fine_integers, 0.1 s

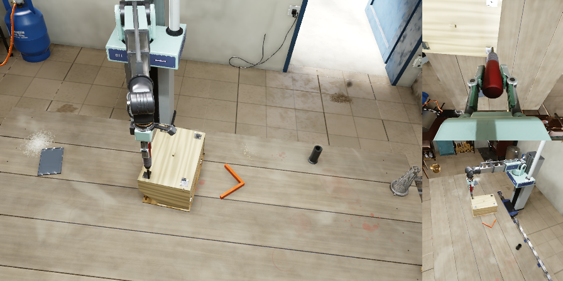R 773 210 330, 1 1 -100, 100 4 1, 31. Base. Camera 1569 442 1339, -66 -1 -75, -10 99 8
77330,21005,33032,21730,22688,171,3125,0,0,0

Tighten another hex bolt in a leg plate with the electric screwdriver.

77304,21045,32637,21915,22612,137,2145,0,-6,-1
